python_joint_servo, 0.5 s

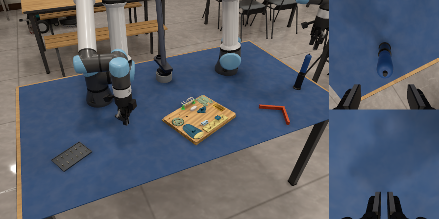R joints -14 -12 136 124 89 -57, 419 -367 118, 0 1 -100, -69 72 1, 8. L joints -57 -9 107 98 90 3, 406 702 287, 0 0 -100, -87 50 0, 58. Camera 1337 -579 925, -71 31 -63, 40 92 1
right.servo_j([-0.240, -0.203, 2.373, 2.163, 1.555, -1.002])
right.gripper.move(0.008)
left.servo_j([-0.991, -0.149, 1.864, 1.714, 1.570, 0.056])
left.gripper.move(0.058)

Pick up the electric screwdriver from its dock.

right.servo_j([-0.546, -0.136, 2.343, 2.200, 1.569, -1.149])
right.gripper.move(0.009)
left.servo_j([-0.990, -0.149, 1.864, 1.714, 1.571, 0.057])
